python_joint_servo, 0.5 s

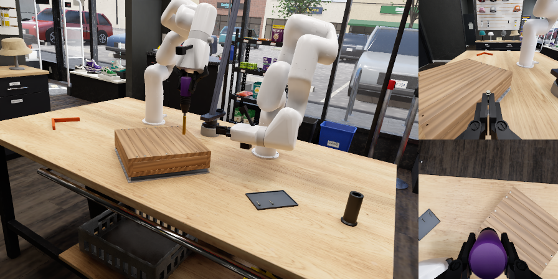R joints 107 28 -65 88 10 60 -139, 459 148 333, 42 5 -90, 9 -100 -2, 36. L joints -94 12 60 160 58 84 17, 304 224 150, 8 -99 -8, -100 -8 0, 2. Camera 1324 738 522, -82 -46 -34, -51 85 9
right.servo_j([1.863, 0.485, -1.142, 1.533, 0.175, 1.051, -2.435])
right.gripper.move(0.036)
left.servo_j([-1.647, 0.207, 1.054, 2.795, 1.006, 1.464, 0.296])
left.gripper.move(0.002)

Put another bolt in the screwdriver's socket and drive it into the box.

right.servo_j([2.181, 0.333, -1.217, 1.617, 0.015, 1.080, -2.357])
right.gripper.move(0.001)
left.servo_j([-1.648, 0.203, 1.056, 2.795, 1.007, 1.465, 0.296])
left.gripper.move(0.000)
